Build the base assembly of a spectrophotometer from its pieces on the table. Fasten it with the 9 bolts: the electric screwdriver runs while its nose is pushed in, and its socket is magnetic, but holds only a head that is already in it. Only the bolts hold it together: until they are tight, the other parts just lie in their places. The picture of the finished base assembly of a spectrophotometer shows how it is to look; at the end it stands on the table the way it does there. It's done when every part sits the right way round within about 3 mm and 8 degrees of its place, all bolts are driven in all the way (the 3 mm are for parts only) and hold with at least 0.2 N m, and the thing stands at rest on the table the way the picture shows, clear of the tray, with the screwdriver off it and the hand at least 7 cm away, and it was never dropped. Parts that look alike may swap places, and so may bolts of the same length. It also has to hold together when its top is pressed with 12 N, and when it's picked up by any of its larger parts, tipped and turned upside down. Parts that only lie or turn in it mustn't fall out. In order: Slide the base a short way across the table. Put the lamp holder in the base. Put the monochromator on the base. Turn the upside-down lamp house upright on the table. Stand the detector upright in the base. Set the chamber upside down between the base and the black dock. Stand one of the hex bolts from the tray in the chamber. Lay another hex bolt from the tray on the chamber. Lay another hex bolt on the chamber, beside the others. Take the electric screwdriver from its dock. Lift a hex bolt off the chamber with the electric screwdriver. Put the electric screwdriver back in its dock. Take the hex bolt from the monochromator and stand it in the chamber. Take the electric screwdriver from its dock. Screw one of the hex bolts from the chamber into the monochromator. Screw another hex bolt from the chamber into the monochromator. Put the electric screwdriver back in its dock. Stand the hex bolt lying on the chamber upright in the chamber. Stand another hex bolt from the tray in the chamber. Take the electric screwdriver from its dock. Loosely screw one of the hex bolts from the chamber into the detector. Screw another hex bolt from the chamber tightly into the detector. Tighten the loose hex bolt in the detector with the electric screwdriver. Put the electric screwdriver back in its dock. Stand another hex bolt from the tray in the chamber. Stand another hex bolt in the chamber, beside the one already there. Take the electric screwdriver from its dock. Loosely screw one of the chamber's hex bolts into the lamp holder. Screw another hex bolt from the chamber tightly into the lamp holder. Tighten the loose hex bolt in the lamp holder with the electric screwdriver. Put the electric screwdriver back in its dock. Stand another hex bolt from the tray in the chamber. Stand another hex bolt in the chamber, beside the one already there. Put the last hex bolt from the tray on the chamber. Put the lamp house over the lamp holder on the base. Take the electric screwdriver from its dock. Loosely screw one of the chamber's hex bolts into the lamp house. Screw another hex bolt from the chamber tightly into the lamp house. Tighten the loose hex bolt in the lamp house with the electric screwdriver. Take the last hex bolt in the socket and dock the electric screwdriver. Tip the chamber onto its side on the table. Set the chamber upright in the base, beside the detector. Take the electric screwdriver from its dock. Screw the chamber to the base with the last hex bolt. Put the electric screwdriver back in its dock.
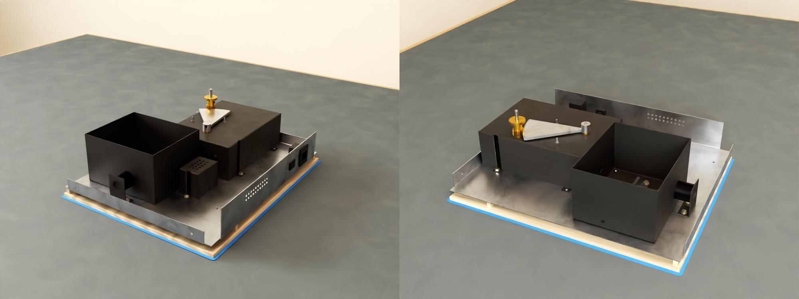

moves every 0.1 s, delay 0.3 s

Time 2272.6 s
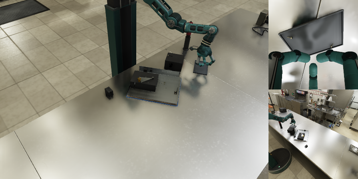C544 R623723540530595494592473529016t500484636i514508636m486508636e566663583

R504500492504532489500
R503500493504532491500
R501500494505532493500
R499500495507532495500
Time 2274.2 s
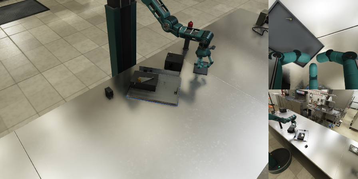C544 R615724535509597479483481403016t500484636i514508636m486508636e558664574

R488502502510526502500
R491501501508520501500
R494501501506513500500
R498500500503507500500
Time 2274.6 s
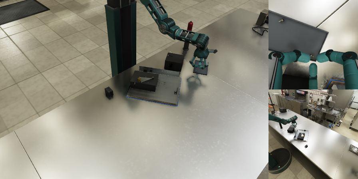C544 R609724536501600495444496417016t500484636i514508636m486508636e553667572

hold
R500500500
hold
hold
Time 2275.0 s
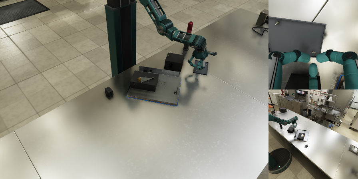C544 R608724537500600500434501425016t500484636i514508636m486508636e551668571

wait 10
R500502500
R500507501t500502499i497498498m503498498
R500512501500501500500t500503499
R500515500500502500500i497498498
R500514500i498499499m502499499
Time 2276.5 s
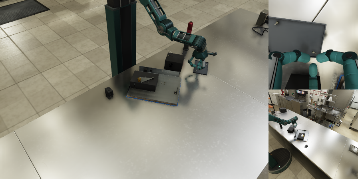C544 R608726537500600500434500425015t500484636i514508636m486508636e551668572

R500510500t500501500
R501506500i499499500
R501505500t500499501i501501502m498501502
R500503500
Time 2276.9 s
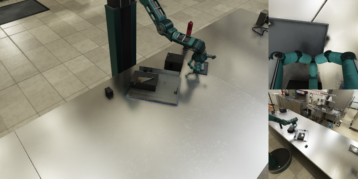C544 R608731537500600500433500426009t500487635i511506634m489506634e551668572

hold
hold
Rt500501501i499500501m501500501
Rt500501500i499500500m500500501
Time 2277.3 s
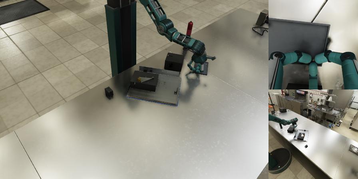C544 R608733537500600500433500426011t500486636i512507636m488507636e551668572

Rt500503499i497498498m503498499
Rt500503498i496498497m503498498
Ri497498498m503498498
Ri498499499
Rt500501500
Rm501499500
Rt500501500i499499500
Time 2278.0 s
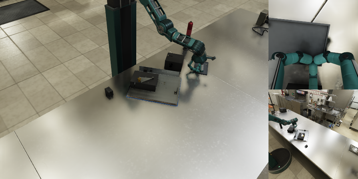C544 R608733537500600500433500426003t500489635i508505634m491505634e551668572

hold
Rt500501500m501499500
Ri499499500
Rt500501500
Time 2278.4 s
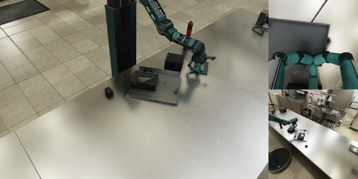C544 R608733537500600500433500426002t500490635i508504634m492505635e551668572

Rt500501500
Ri498499500m502499499
R501500500t500500501i501501502m499500501
R503500501
R504501501
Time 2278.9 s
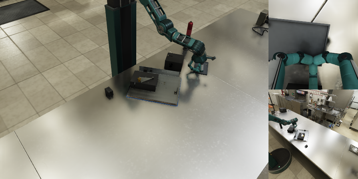C544 R608733537500600500433500426001t500491635i507504635m492504635e551668572

R504501501
R503500501
R503500501m500500501
R503501501
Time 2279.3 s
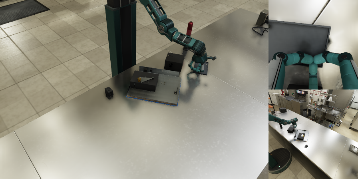C544 R609733537500600500433500426002t500490636i508505636m492505636e552667571

R504502501t500498500i502501500m498501501
Rt500495500i504502500m495503501
R501503500m494504501
R500503499m494503502
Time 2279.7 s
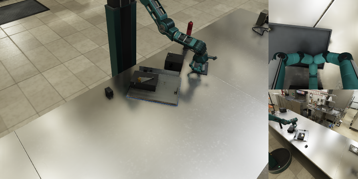C544 R611733537500600500433500426003t500490636i509505636m492505636e553666571

hold
hold
hold
hold
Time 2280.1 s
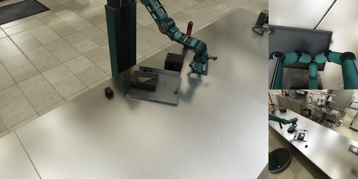C544 R611734537500600500433500426011t500486636i512507636m488507635e554665571

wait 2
Rt500501500i499500500m499501501
Rt500504498i495497497m504498498
Rt500507495i491495493m508495494
Rt500509494i488493491m512493492
R500501500500501500500t500505498i493496496m507496496
Rt500501500i497498499m503498499
Rt500499501i500500501m501500501
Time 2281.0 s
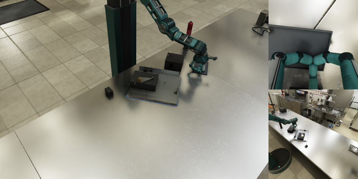C544 R611734537500600500433500426002t500490633i507504633m491505633e554665571

hold
hold
Rt500502499i499499500m501499500
Rt500503499i498499499m502499500
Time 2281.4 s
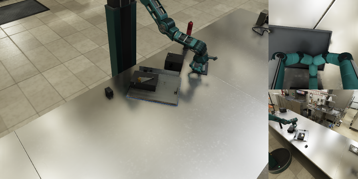C544 R611734537500600500432500426002t500489635i507504634m492505633e554665571

Ri497498498m503498499
Rt500504498i496498498
Ri495497498m505497498
Rt500505497i494497497m505497497
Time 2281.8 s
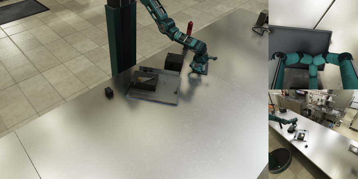C544 R611734537500600500432500426002t500490635i507504634m492505633e554665571

Ri494496496m506497497
Rt500506496i493496495m507496496
Rt500506496i492496495
Ri492495494m508496495
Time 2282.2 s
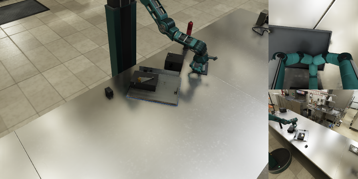C544 R611734537500600500432500426001t500490635i507504634m492505634e554665571

Rt500507495i491495493m509495494
Ri490495493
Rt500508494i490494492m510495493
Ri489494491m511494492
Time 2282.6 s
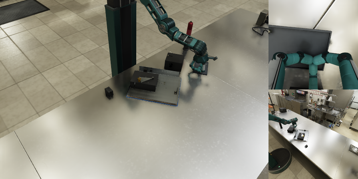C544 R611733537500600500432500426001t500491635i507504634m492504634e554665571

hold
hold
Rm511494492
Rm511494492
Rm511494492
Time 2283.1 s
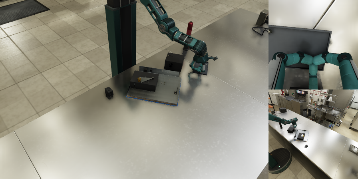C544 R611733537500600500432500426001t500491635i507504634m492504634e554665571

Rm511494492
Rm511494492
Rm511494492
Rm511495492
Ri488494491
Ri488494491m511495492
Ri488494491m511495492
Ri488494490m511495492
Ri488494490m511495492
Ri488494490m511495492
Ri488494490m511495492
Ri488495490m511495492
Ri488495490m511495492
Ri488495490m511495492
Ri488495490m511495492
Ri488495490m511495492
Ri488495490m511495492
Ri488495490m511495492
Ri488495490m511495492
Ri488495490m511495492
Ri488495490m511495492
Ri488495490m511495492
Ri488495490m511495492
Ri488495490m511495492
Ri488495490m511495492
Ri488495490m511495492
Ri488495490m511495492
Rt500508495i488495490m512496492
Ri488495490m512496492
Ri488495490m512496492
Ri487495490m512496492
Ri487495490m512496492
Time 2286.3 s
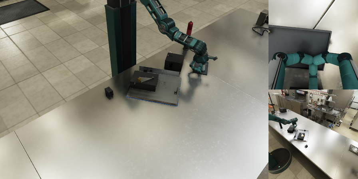C544 R611733537500600500432500426001t500491635i507504634m492504634e554665571

Ri487495490m512496493
Ri487495490m512496493
Ri487495490m512496492
Ri487495489m512496492
Ri487495489m512496492
Ri487495489m512496492
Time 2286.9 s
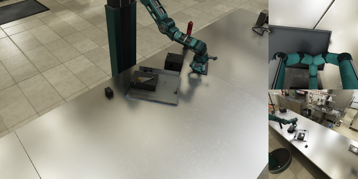C544 R611733537500600500432500426001t500491635i507504634m492504634e554665571

Ri487495489m512496492
Ri487495489m512496492
Ri487496489m512496492
Ri487496489m512496492
Ri487496489m512496492
Ri487496489m512496492
R500498501i487496489m512496492
R499493501i487496489m512496492
R499483500500501500500i487496489m512496491
R497476501500503500500i487496489m512496491
R491475504501508499500i487496489m512496491
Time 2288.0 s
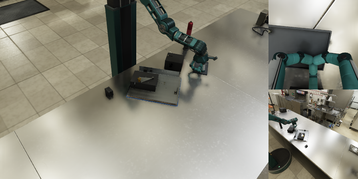C544 R611733537500600500432500426000t500491635i507504634m492504634e553666571

R485478506502514499500t500507495i487496489m512496491
R481480508502518499500i487496489m512496491
R480481509502519498500i487496489m512496491
R479483510502519498500i487496489m512496491
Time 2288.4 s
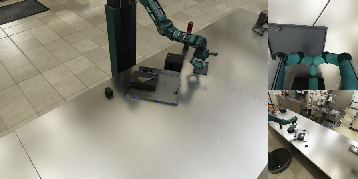C544 R608723539501600501426501432000t500491635i507504635m492504634e548672575

R477484510502518498500i487496489m512496491
R475487510502518497500i487496489m512496491
R473489510501518497500i487496489m512496491
R472492510501518496500i487496489m512496491
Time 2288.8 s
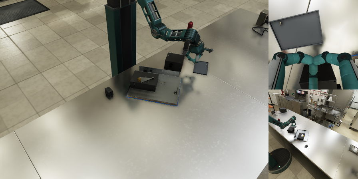C544 R600715543505600503411506455000t500491635i507504634m492504634e539681581

R471495511501518496500i486496489m512496491
R471497512501518496500i486496489m513496491
R470499512500518496500i486496489m513496491
R469502512500518496500i486496489m513496491
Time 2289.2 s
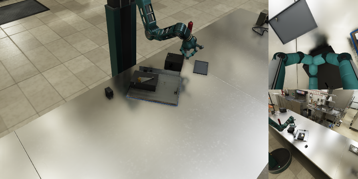C544 R588711547512599502403512481000t500491635i507504634m492504634e528688590

R469503512500518496500i486496489m513496491
R471505512500517496500i486496489m513496491
R474506512500516496500i486496488m513496490
R479506509500513497500t500507496i486496488m513496490
